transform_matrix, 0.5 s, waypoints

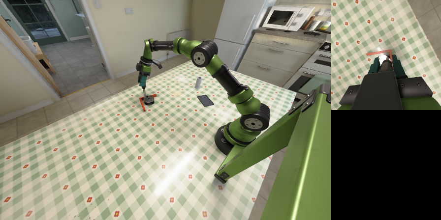R 590 137 157, 13 35 -93, 93 -36 0, 36. Camera 38 445 547, 50 -47 -73, -69 -73 0
matrix: 0.331 0.934 0.131 0.590 0.866 -0.356 0.350 0.137 0.374 -0.003 -0.927 0.157; gripper: 0.036

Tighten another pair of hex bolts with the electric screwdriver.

matrix: 0.335 0.933 0.132 0.591 0.875 -0.360 0.324 0.132 0.350 0.007 -0.937 0.150; gripper: 0.026
